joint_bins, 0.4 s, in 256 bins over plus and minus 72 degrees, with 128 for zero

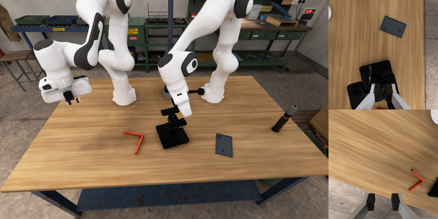R joints -26 -27 1 154 0 53 -50, 399 -521 279, 0 -1 -100, -43 90 -1, 28. L joints 89 7 -45 123 -15 68 -37, 443 49 253, 3 41 -91, 100 2 5, 8. Camera 991 -105 770, -72 5 -69, 6 100 1

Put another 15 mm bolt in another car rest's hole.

128 128 128 128 128 128 128 89 133 163 139 87 122 171 114 18
